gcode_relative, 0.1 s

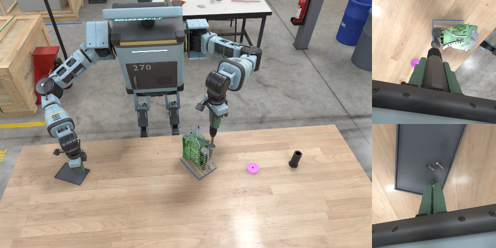R 489 -383 25, 0 1 -100, -100 -8 0, 2. L 541 260 358, 1 0 -100, -94 -35 -1, 31. Base. Camera 1338 77 1191, -69 6 -72, 9 100 0

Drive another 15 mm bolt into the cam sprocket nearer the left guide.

T1 G91 G1 X-0.4 Y8.3 Z9.3 A1.2 B-0.8 C4.1 S0.0
T2 G91 G1 X0.0 Y0.0 Z0.0 A0.0 B0.0 C0.0 S0.0
